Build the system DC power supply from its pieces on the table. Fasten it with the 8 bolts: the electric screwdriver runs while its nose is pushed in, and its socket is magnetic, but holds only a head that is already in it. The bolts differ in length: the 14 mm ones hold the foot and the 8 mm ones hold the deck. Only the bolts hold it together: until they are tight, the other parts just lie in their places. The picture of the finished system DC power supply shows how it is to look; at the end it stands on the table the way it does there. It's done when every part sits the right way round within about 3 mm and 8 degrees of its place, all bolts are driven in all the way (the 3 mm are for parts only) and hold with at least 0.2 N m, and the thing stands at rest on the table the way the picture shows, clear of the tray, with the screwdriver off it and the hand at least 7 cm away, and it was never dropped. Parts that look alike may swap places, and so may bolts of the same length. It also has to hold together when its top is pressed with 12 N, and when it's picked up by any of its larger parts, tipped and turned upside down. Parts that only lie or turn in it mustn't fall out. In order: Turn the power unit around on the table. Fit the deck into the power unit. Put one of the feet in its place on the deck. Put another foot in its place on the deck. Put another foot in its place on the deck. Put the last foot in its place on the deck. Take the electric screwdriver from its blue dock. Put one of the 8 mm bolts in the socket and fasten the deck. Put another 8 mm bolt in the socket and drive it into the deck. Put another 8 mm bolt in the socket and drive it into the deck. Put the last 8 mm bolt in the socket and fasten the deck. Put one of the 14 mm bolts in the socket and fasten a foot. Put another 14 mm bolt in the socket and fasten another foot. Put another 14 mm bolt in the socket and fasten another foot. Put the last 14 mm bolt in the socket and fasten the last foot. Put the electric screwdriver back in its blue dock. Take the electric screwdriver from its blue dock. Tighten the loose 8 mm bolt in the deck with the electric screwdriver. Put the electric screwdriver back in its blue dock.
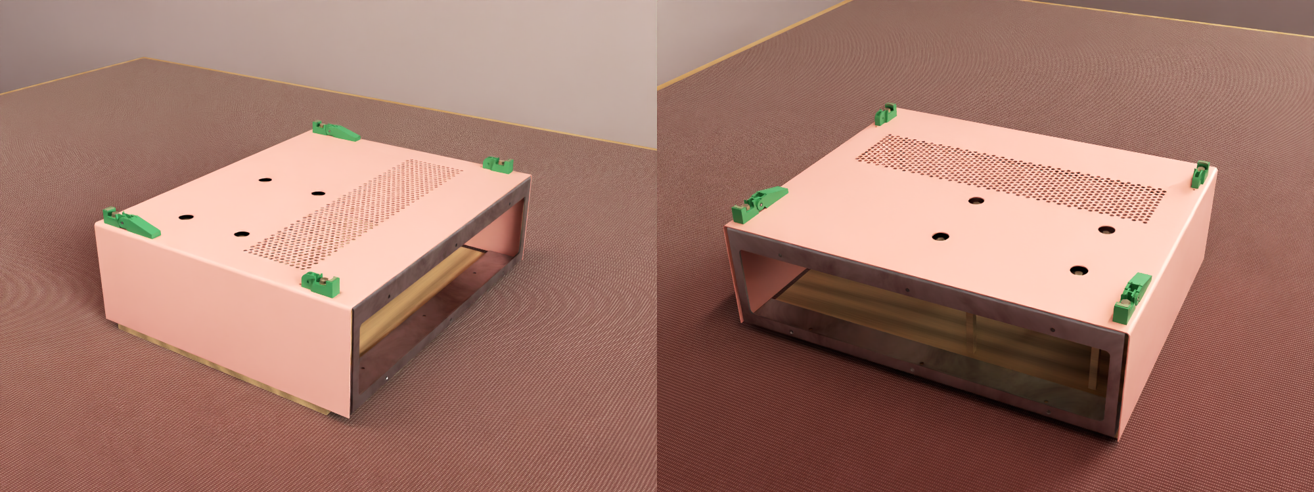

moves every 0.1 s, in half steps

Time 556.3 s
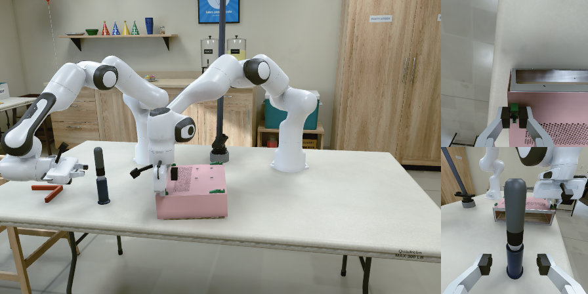C517 R373618571598509516516500401059e370534632 L451628536498600499497501600018e528533618

hold
hold
L500498500
L500492500
L500482500
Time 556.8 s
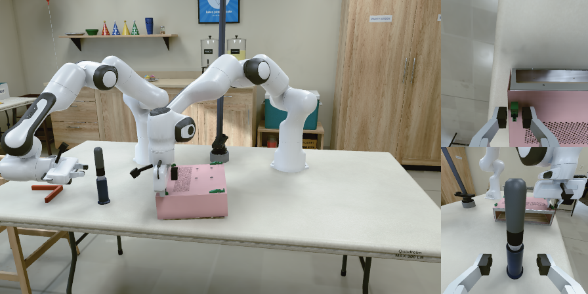C517 R373618571598509516516500401059e370534632 L451627536498600499497501600019e528533618

L500472500
L500466500
L500470500
L500480500
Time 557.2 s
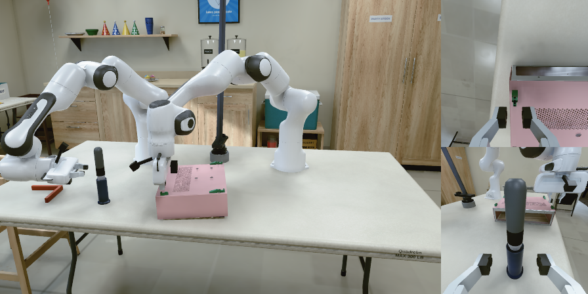C517 R373618571598509516516500401059e370534632 L451621536498600499497501600019e529530619

hold
hold
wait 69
L500496500
L500486500
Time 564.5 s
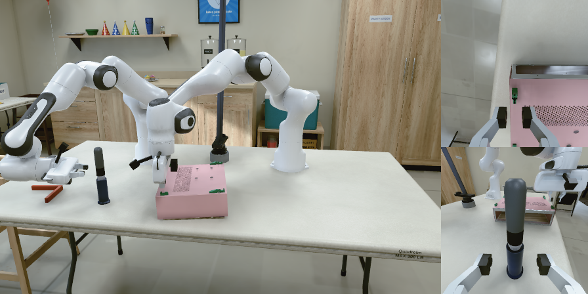C517 R373618571598509516516500401059e370534632 L451620536498600499497501600019e529530619

L505476503500500500505
L527470511500498500500
L551466520500498500511
L573464525500496500500
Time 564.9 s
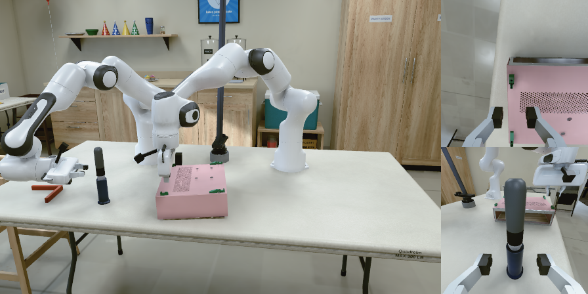C517 R373618571598509516516500401059e370534632 L457614538498600499496501600030e533522622

L584464529502496498506e545428537
L592464529502496498500
L590462530502496498506
L592462529
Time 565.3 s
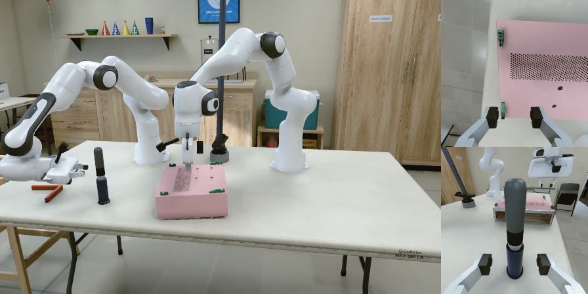C517 R373618571598508516516500401059e369534632 L476606544498600499493501600042e544507630

L592464529502498498506
L592460527502496498500
L590460530502496500506
L588460530502496500500
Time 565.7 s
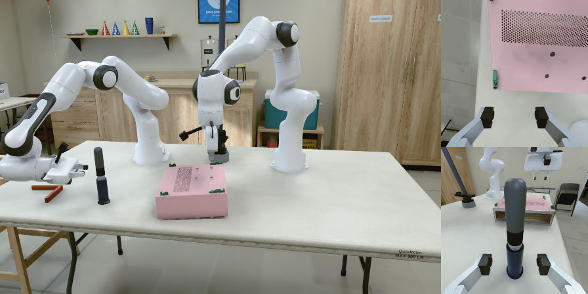C517 R373618571598508516516500401059e369534632 L495598551498600499491501600054e560496638

L592460527502496498505
L591458521502496498500
L591456515502496498500
L592458517502496498500
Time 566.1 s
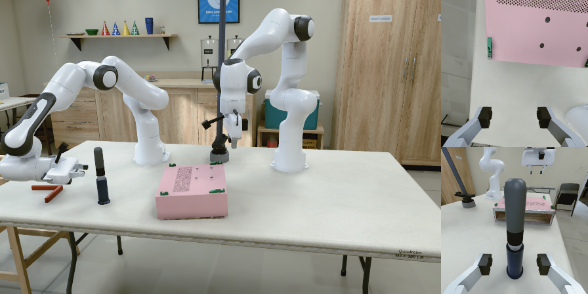C517 R373618571598509516516500401059e369534632 L514589556499600499489500599059e576489647

L589458524502496498500
L590460528502496498500
L588462530502496498500e582498550
L589464532502496498500
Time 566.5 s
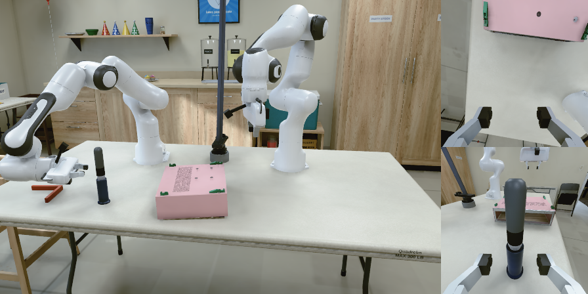C517 R373618571598508516516500401059e369534632 L531582561499600499486500599059e594488657

L585466535502496500500
L578468530502496498500
L566472523502496498500
L548480514
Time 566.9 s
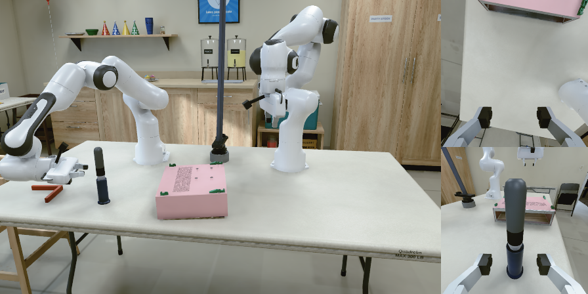C517 R373618571598509516516500401059e369534632 L548575568500600500484500599059e607490669

R500500500 L531488510
L513494505
hold
L500498498
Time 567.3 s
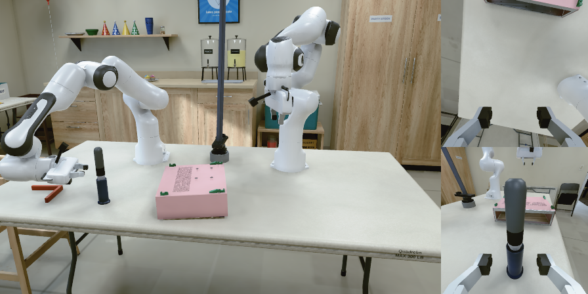C517 R373618571598509516516500401059e369534632 L554573570500600500483500599059e610491672

hold
hold
hold
L500500500
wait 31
R506500501
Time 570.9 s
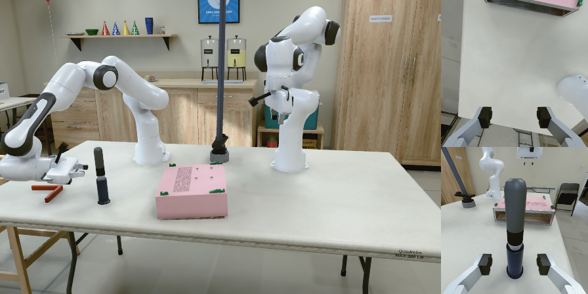C517 R373618571598509516516500401059e369534632 L554573570500600500483500599059e610491672

R515498501
R527498502
R538500504
R540500504
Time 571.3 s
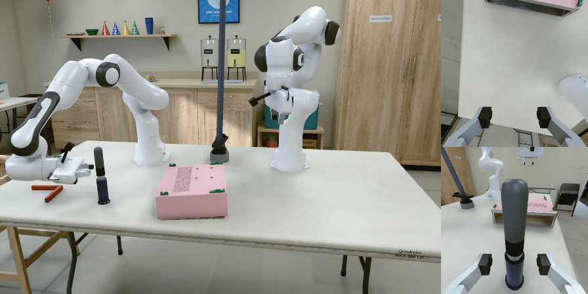C517 R379618571598508516516500401059e372532632 L554573570500600500483500599059e610491672

R533500503
R528500504
R528500506
R525498503
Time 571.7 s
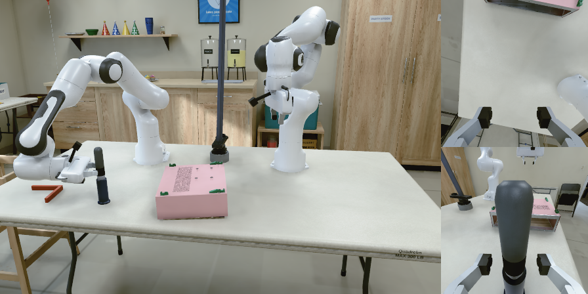C517 R385618572598508516516500401059e375528633 L554573570500600500483500599059e610491672

R521500504e516492497
R515500503
hold
hold
R500500500500500500460
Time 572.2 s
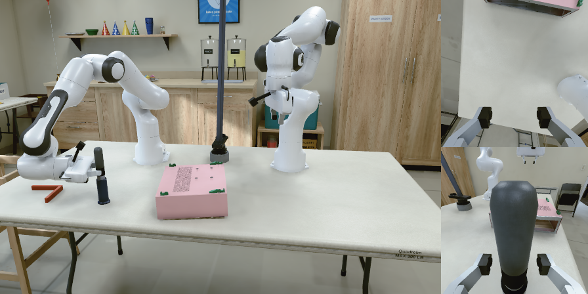C517 R388618573598509516516500401059e377527632 L554573570500600500483500599059e610491672

R500500500500500500460
R500500500500500500460
R500500500500500500460
R500500500500500500461
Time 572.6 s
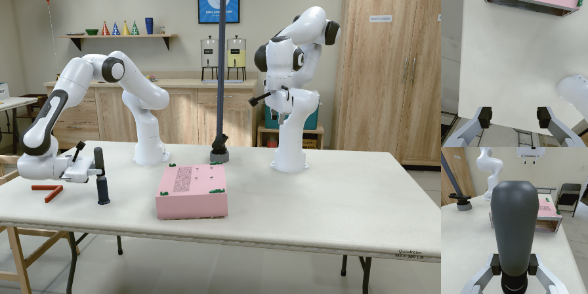C517 R388618573598509516516500401033e377527632 L554573570500600500483500599059e610491672

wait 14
R500494500
R500484500
R500472500
R500464500
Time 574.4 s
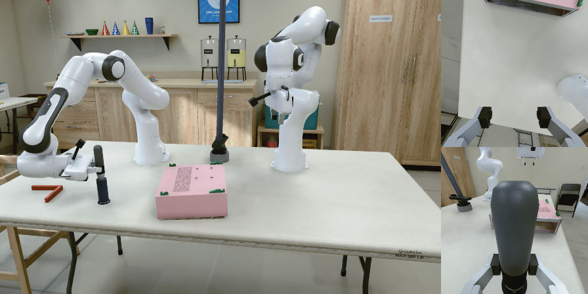C517 R388615573598509516516500401033e377525634 L554573570500600500483500599059e610491672

R500458500
R500452498
R500436500
R498418502
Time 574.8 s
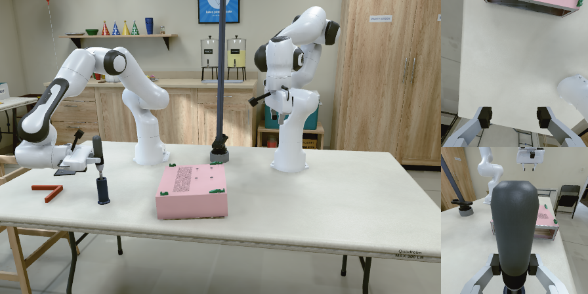C517 R388605573598508516516500401033e379519638 L554573570500600500483500599059e610491672

R498410502
R500414500
R518430496 L492498500
R538446494 L481492498
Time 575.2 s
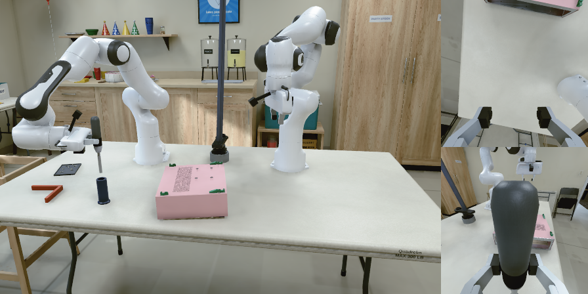C517 R388588573598509515515500401033e382510645 L554572570500600500483500599059e610491672

R568462492 L462482496
R588470489 L442474496
R602476490500498500500 L426468498
R603480492 L414464498
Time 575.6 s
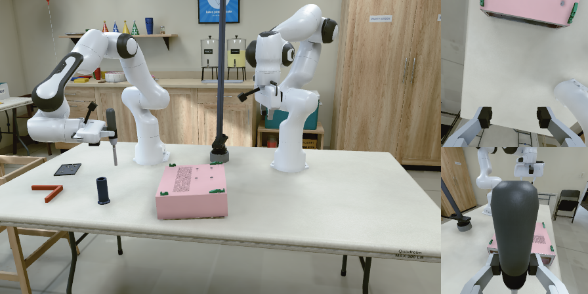C517 R407580571598508516516500401033e389504649 L542567569500600500483500599059e605489668

R605480496 L408460501
R609480501 L407458504
R608478505 L407456506
R604478508 L407458504
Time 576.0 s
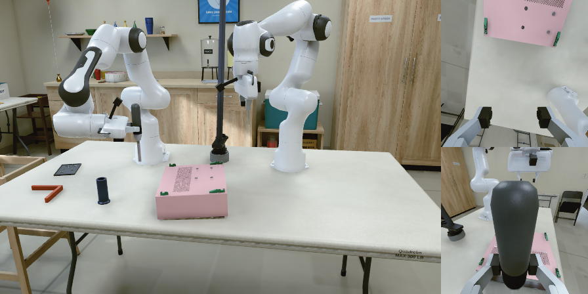C517 R427576571598508517517500401033e397499654 L524559570501600500483500598059e596488662

R603478511 L408458508
R603478513 L409458514
R602478517 L408456518
R601478521 L408456520
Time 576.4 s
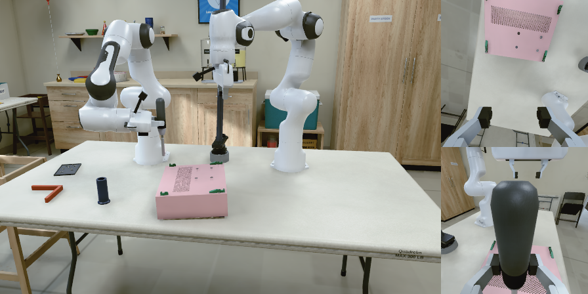C517 R452571573598508517517500401033e404495660 L502549572500600500483500599059e586487657

R593478523 L410454519
R582480519500498500500 L412454519
R560486512 L409454515
R538490506 L412458509
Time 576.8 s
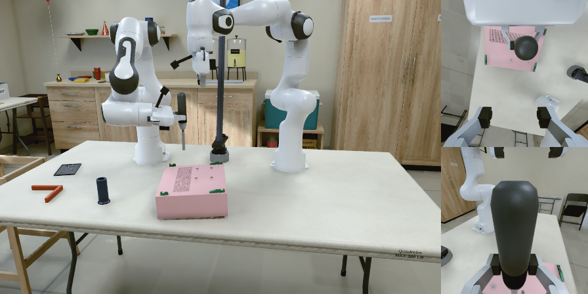C517 R470568578598508518518500402033e409493665 L482538576500600500483500598059e575489652

R519494502 L422472507
L440490505
L465508501
L490520500
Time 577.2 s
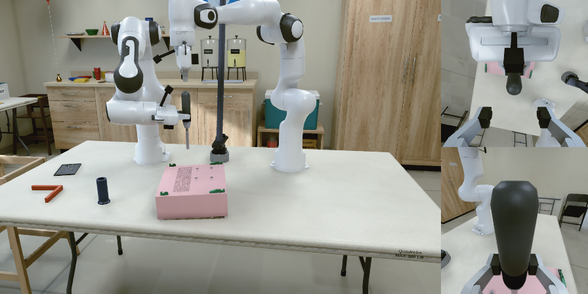C517 R473567578598508517517500402033e410493665 L469535578501600500483500599059e565491648

L502516500
L502506500
hold
hold
hold
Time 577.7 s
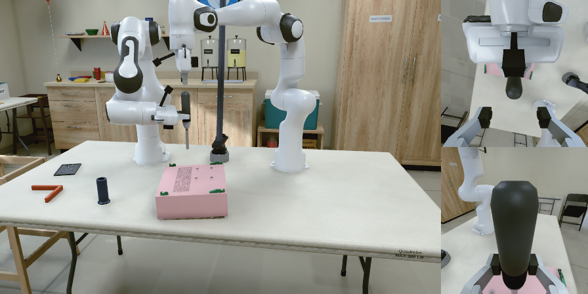C517 R472567578598508517517500402033e410493665 L469537577500600500483500599059e566491648

hold
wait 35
L500504500
L500512500
L502522500
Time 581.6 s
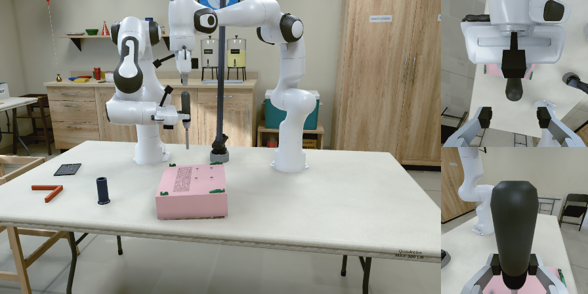C517 R472567578598508517517500402033e410493665 L469539577500600500483500599059e566491648

L502532500
L502538500
L500540500
L500538500
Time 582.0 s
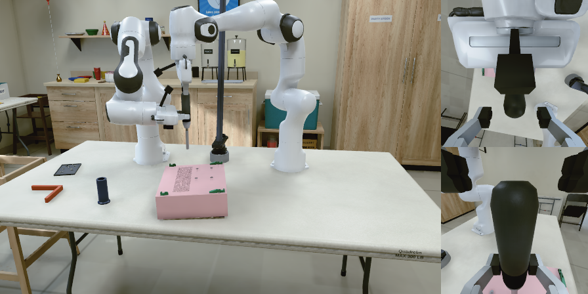C517 R472567578598508517517500402033e410493665 L470546577500600500483500599059e566491649

L500536500
L500534500
L500528500
L500518500
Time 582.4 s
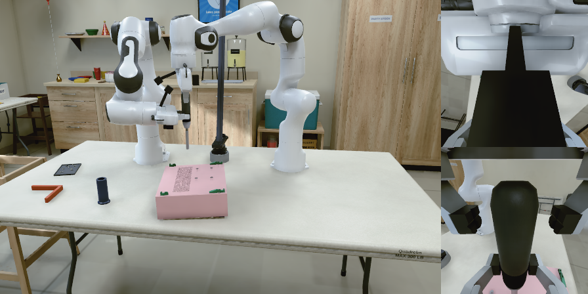C517 R472567578598508517517500402033e410493665 L470554577500600500483500599059e566491648

hold
hold
hold
L498500500500500500460
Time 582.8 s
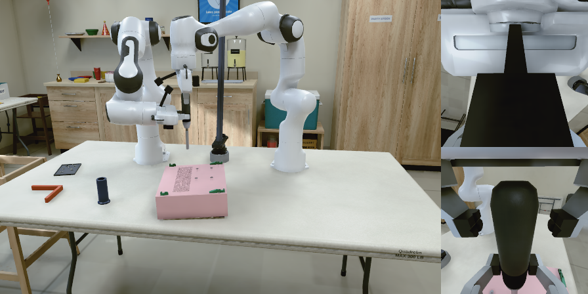C517 R472567578598508517517500402033e410493665 L470554577500600500483500599059e566491648

L498500500500500500460
L500500502500500500460
L500500500500500500460
L500500500498500500465
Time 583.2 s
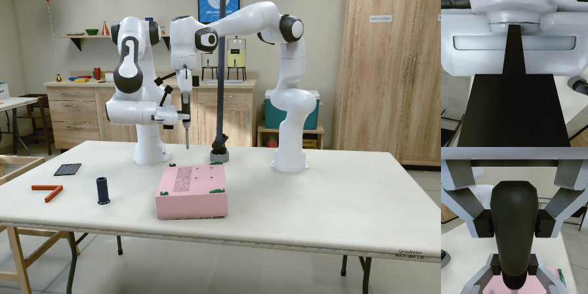C517 R472567578598508517517500402033e410493665 L469554577500600500483500599033e566491648

hold
L500500500500500500500
hold
hold
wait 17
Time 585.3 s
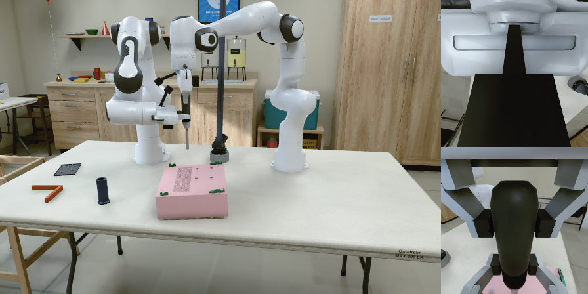C517 R472567578598508517517500402033e410493665 L469554577500600500483500599033e566491648

R500500500500500500527
hold
hold
R500500500
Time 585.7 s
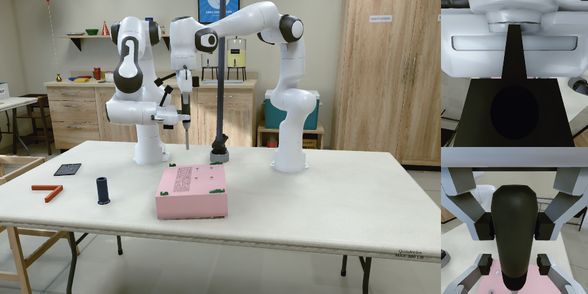C517 R472567578598508517517500402060e410493665 L469555577500600500483500599033e566491648

hold
hold
R496500499
R485500499
R471502496
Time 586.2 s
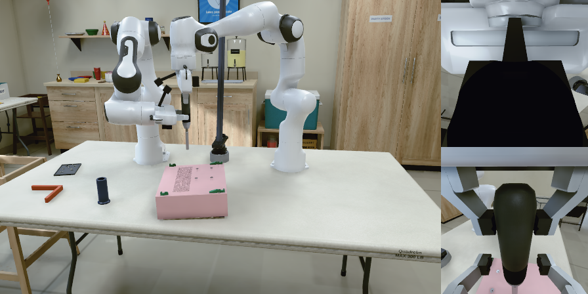C517 R471567578598508517517500402060e409493665 L469555577500600500483500599033e566491648

R451502492
R438502489
R432502488
R430502488
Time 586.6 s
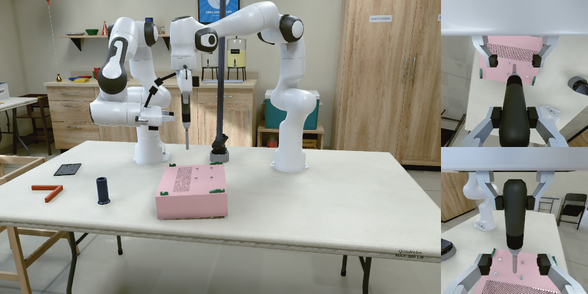C517 R457568575598508517517500401060e406493664 L469555577500600500483500599033e566491649

R430500488500500500500
R434500488502502502500
R442508496510504508500
R450518505519506514503 L500498500500498500500
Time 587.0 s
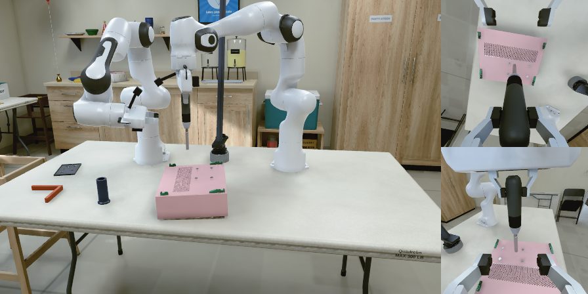C517 R443569574598512515515506401060e403494663 L469555577500600500483500598033e566491649

R455524512525508519500 L500498500500496500500
R454528516527510521494 L500498500500490500500
R450528517529512520500 L500498500500480500500
R448530517529512520496 L500498500500474500500
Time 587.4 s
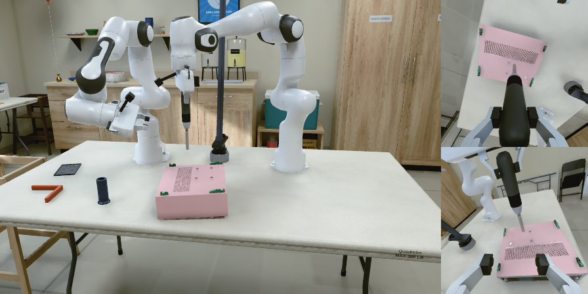C517 R434574577597522512506526403056e402493666 L469555577500600500474500597033e566491648

R447528520529512520500 L500496500500468500500
R447528520529512520500 L500496500500464500500
R445528520527512521500 L500498500500464500500
R443528520527514521497 L500500500500464500500
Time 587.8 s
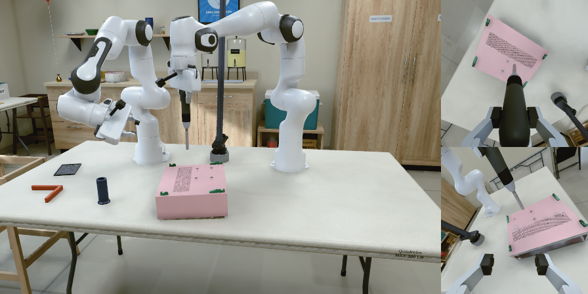C517 R422580581594534508491546412055e401492669 L469555577500600500450500587033e566491649

R441528523529514518500 L500498500500464500500
R438528524529516518500 L500498500500464500500
R434528525527516519500 L500498500500464500500
R432528527527516519497 L500498500500464500500
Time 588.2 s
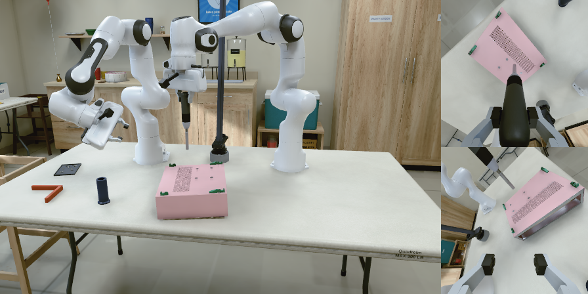C517 R407587587589546505472563427049e400491672 L469555577500600500425500567033e566491649

R430530527529516518500 L500498500500464500500
R430528527529516518500 L498498500500462500500
R431528529526516517500 L498498500500462500500
R429530532526518517497 L500498500500464500500
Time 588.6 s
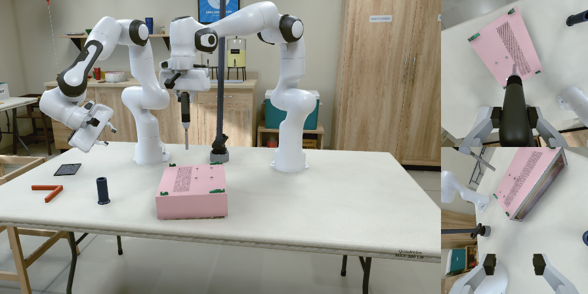C517 R392593593583556505455571446046e397491673 L469555577500600500409500542033e566491649

R426532534527518519500 L500498500500464500500
R424530537527518519500 L500498500500464500500
R422528537526520517500 L500498500500464500500
R422526537526520517497 L500498500500464500500
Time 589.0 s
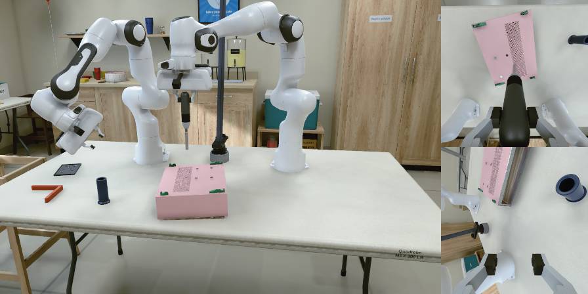C517 R375600601576565505439573469043e395491673 L469555577500600499401500515033e566491649

R421528540526520517507 L500498500500464500500
R423528541526520517500 L500498500500466500500
R424530545526520517500 L500500500500468500500
R426530547524520517500 L500500500500474500500
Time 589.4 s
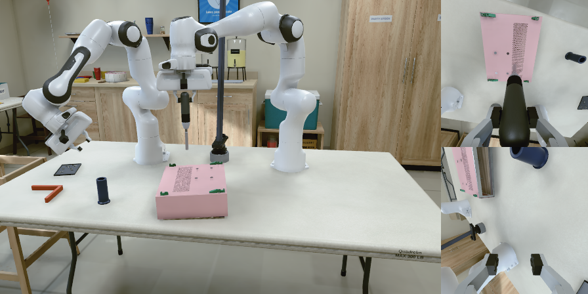C517 R358606611568573507427569494043e391492672 L469555577500600499401500489033e566491649

R427532550524520517500 L500498500502482500500
R425530553524522517503 L500498500500490500500
R425528553524522517500 L500498500500496500500
R425528553524522517494
